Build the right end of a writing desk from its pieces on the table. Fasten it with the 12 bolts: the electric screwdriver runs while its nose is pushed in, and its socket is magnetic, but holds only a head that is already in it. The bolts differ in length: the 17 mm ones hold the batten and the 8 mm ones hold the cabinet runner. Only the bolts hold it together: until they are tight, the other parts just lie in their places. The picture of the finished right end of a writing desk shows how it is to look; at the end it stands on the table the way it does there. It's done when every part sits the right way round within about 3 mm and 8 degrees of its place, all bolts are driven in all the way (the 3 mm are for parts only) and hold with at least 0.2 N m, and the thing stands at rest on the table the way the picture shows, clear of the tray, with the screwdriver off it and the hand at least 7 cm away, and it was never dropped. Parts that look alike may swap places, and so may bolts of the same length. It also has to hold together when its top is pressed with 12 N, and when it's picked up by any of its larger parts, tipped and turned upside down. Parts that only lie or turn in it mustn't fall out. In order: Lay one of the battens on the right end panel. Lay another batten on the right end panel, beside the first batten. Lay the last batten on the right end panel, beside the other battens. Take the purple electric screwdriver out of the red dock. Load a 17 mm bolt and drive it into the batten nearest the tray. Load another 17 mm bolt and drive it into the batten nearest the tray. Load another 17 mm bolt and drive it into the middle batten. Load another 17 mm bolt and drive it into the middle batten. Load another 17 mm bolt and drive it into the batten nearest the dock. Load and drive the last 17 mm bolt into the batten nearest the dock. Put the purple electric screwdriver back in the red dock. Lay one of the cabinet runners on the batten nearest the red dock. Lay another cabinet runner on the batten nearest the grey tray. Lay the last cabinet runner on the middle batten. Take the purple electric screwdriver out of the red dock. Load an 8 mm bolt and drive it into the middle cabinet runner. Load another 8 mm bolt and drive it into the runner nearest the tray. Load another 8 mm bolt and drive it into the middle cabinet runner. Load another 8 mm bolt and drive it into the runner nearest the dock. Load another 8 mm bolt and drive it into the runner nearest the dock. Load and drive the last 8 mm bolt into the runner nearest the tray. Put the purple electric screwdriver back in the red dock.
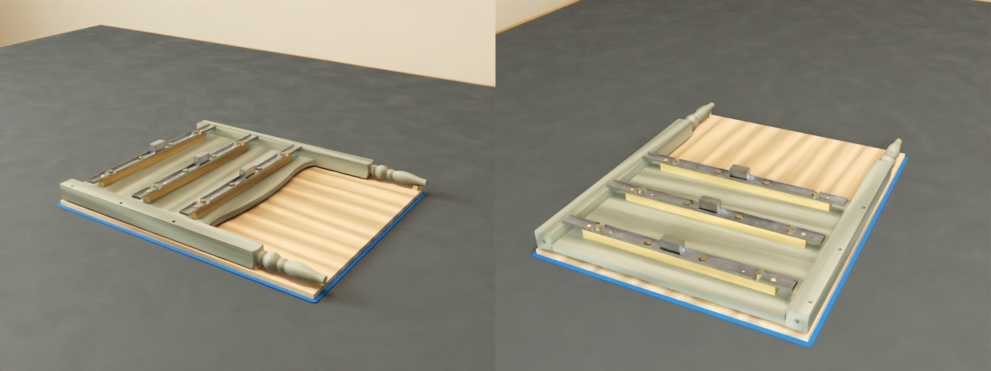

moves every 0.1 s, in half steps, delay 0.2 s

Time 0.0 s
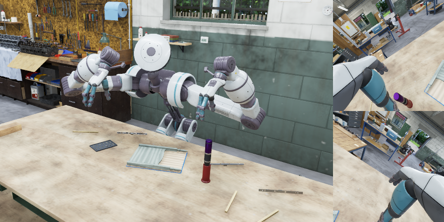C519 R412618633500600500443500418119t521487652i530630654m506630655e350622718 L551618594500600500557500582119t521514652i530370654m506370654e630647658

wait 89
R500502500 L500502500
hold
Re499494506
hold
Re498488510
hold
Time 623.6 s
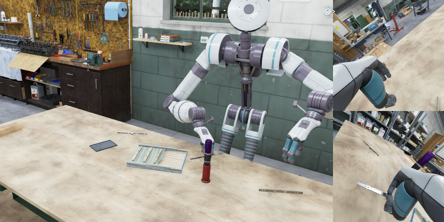C519 R556696630503600493535492407000t524545633i527568635m508556579e511660765 L636642531501600503572497569056t522481653i533404655m509404655e742612615

R393494522499458497500
R396494521501458498500t501508497
R396494521501458498500
R396496521501458498500
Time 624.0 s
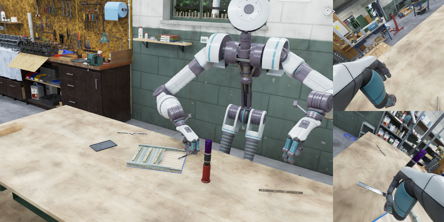C519 R535695635506600493562491422000t524545633i527568635m508556579e495644767 L636642531501600503572497569056t522481653i533404655m509404655e742612615

R396496521501456498500
R399494520501456498500
R399496520501458498500
R406502519503462499500
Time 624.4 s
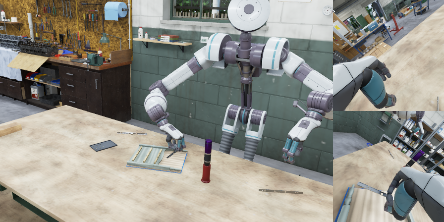C519 R513694639508600495583490445000t524546633i527568635m508556579e489637764 L636642531501600503572497569056t522481653i533404655m509404655e742612615

R420510517503468499500
R440518512502476501500
R461524509502486501500
R478528505502494501500
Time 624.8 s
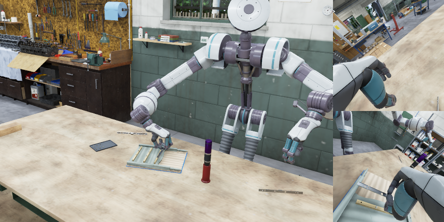C519 R497695642511599497593489466000t524546633i527568635m508556579e487634757 L636642531501600503572497569056t522481653i533404655m509404655e742612615

R488524501
R496516500
hold
R500502500
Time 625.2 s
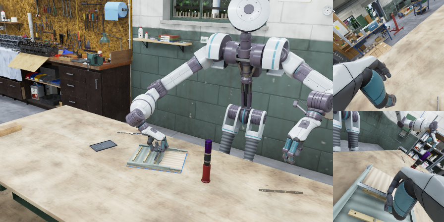C519 R493700643511599497594489469000t524546633i527568635m508556579e488635755 L636642531501600503572497569056t522481653i533404655m509404655e742612615

hold
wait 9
R500506500
R499514497500502500500
R499514497
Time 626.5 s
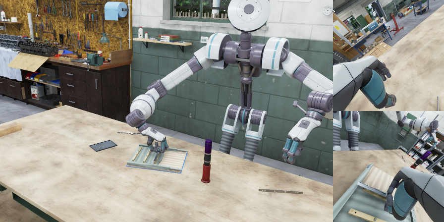C519 R493700643510599498594489468000t524546633i527568635m508556579e488635755 L636642531501600503572497569056t522481653i533404655m509404655e742612615

R498508499
hold
R500504500
hold
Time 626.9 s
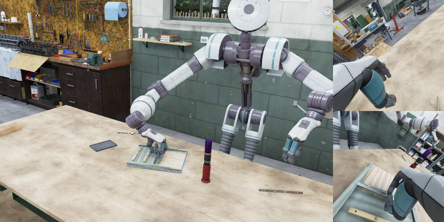C519 R493703643510599498594489468000t524546633i527568635m508556579e488636754 L636642531501600503572497569056t522481653i533404655m509404655e742612615

hold
hold
hold
Ri502491495e513518499
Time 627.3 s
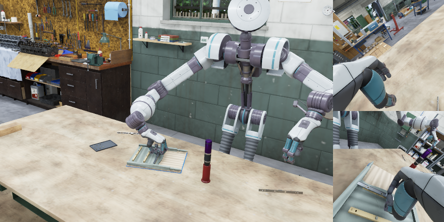C519 R493703643510599498594489468000t524546633i527568635m508556579e488636754 L636642531501600503572497569056t522481653i533404655m509404655e742612615

hold
R501504503
R499504502
R501506503
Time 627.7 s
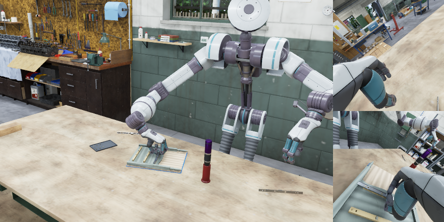C519 R493703643510599498594489468000t524546633i528568635m508556579e490639754 L636642531501600503572497569056t522481653i533404655m509404655e742612615

R504508502
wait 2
R502506501
R500506500
R497506501
hold
R495506502
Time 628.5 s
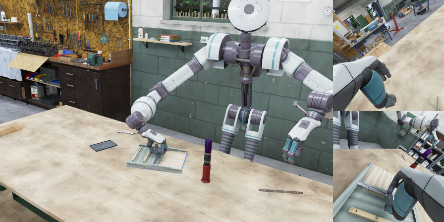C519 R493703643510599498594489468000t524545632i528568635m508556579e490639754 L637642531501600503572497569056t522481653i533404655m509404655e742612615

hold
R497508503
R499506502
hold
R502506501
R502508501t502507497
R499508502
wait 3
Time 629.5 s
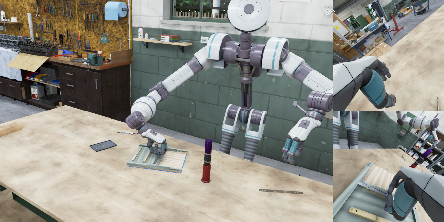C519 R493703643510599497594490468000t524546632i528569635m508556579e490639754 L637642531501600503572497569056t522481653i533404655m509404655e742612615

hold
Re541548492
hold
hold
hold
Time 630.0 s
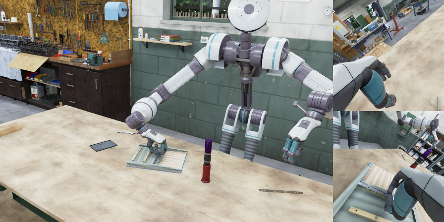C519 R493704643511599497594489468000t524545632i528568635m508556579e493642753 L636642531500600503572497569056t522481653i533404655m509404655e742612615

Ri501492496
R499504502t501504499i500496498
R499500502t500499500i500499500
Ri500501500
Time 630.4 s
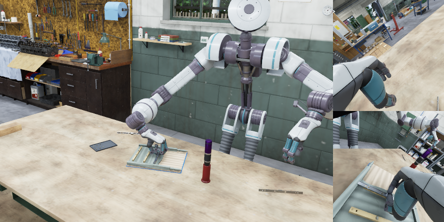C519 R493704643510599497594489468000t524545632i527568635m508556579e495645753 L636642531501600503572497569056t522481653i533404655m509404655e742612615

R500500500
Rt500499500i500501500
R500500500t500498500i500502500
R500498500t501494500i500506499m500500501
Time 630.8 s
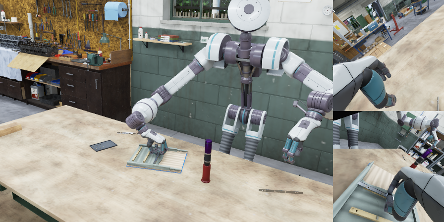C519 R493703643510599498594490468000t523544632i527570635m508556579e495645753 L636642531501600503572497569056t522481653i533404655m509404655e742612615

R500496500t501493500i499509499m500499506
R500494500t501496501i499506500m500498509
R500492500t500499501m500498509
R500484500m500500507
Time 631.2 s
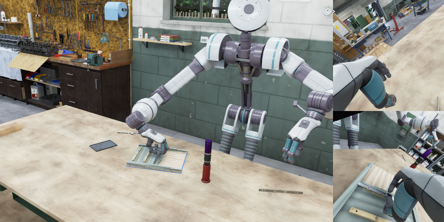C519 R493703643510599497594490468007t524538632i527577634m508555582e495644753 L636642531501600503572497569056t522481653i533404655m509404655e742612615

R500474500m500500505
R509468495
R523466488m500500502
R540468479
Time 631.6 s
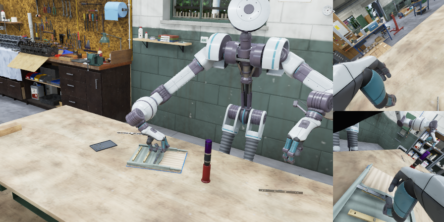C519 R493698643510599497594490468008t524538633i526578635m508554591e494644753 L636642531501600503572497569056t522481653i533404655m509404655e742612615

R556472468
R556480468
R546484477
R528490486
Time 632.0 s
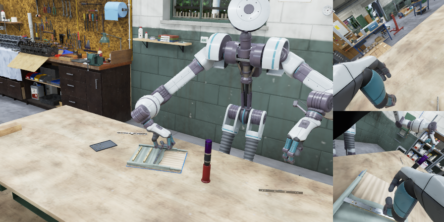C519 R503692638510599498594490468007t524538633i526578635m508554592e495644751 L636642531501600503572497569056t522481653i533404655m509404655e742612615

hold
hold
hold
hold
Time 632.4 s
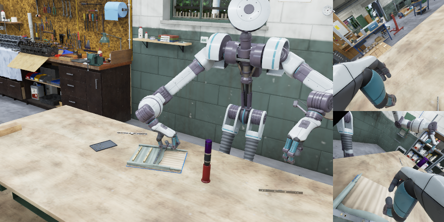C519 R507690635510599498594490468007t524538633i526578635m508554592e496645749 L636642531501600503572497569056t522481653i533404655m509404655e742612615

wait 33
Li500499500
Lt499506502i498491502m499510496
Lt499518502i494479502m498527478
Lt500525501i492476500m499538456
Lt501526497i493479497m500531450
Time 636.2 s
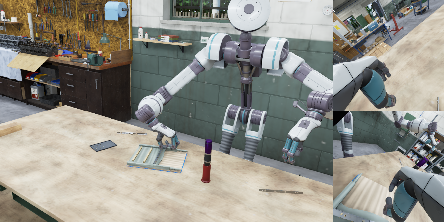C519 R507690635510599498594489468007t524538633i526578635m508554592e496645749 L636642531501600503572497569062t521487655i531394657m508416649e742612615

Lt501517497i494486496m501515461
Li496492497
Lm500500492
hold
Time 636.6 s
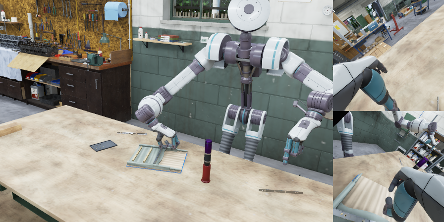C519 R507690635510599498594489468007t524538633i526578635m508554592e496645749 L636642531501600503572497569084t522513652i523371653m508446596e742612615

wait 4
R499498502 L500498500t500493501i500509502
R496492505500502500500 L501492503t500490501i500513502
R490486513500508500500 L504488506t500487501i500515502
R480482526502518501500 L508496512500498500500t499489500i499512500
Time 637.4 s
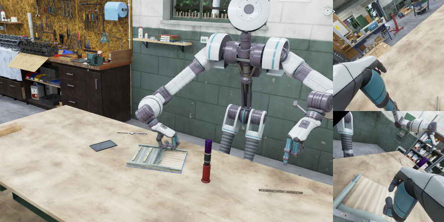C519 R507690636510599498594490467007t524538633i526578635m508554592e496645750 L636641531501600503572497569079t522510653i522375654m508445593e742612615

R471482540502528501500 L511512520500496500500t499489500i499511500
R462482551502540501500 L515538524498494499500t500489500i500511497
R456486559503548499500 L518560528498492499500t500490499i501511492
R454490563503550499500 L519578531500492500500t501489493i502511486
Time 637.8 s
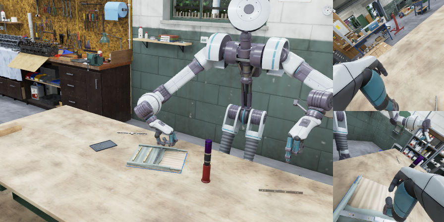C519 R502686641509600497588491453007t524538633i526578635m508554592e494643762 L638642534500600503571498570057t521496653i521392654m508445593e746610618

R451490564500550500500 L518584528499492502500t502488485i503509483
R451492564502552501500 L518588528497492501500t502489481i502509488
R451492564503552499500 L519590531498490499500i502509494
R451492564502552501500 L517588530498490499500t500494493i501510499
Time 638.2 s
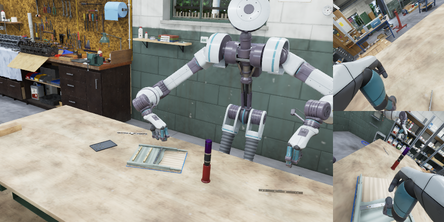C519 R493684653508600496568492427007t524538633i526578635m508554592e493640780 L641656539500600502567498574036t522482647i523406641m508445593e751611624

R450492563502552501500e502452597 L517588530498492499500t500492498i501511500
R450492563502552501500 L518588528498492499500t500490500i500505500
R451490564502552501500 L519584526498492499500i501505500
R453492564504552502500 L518576523498492499500t500493500
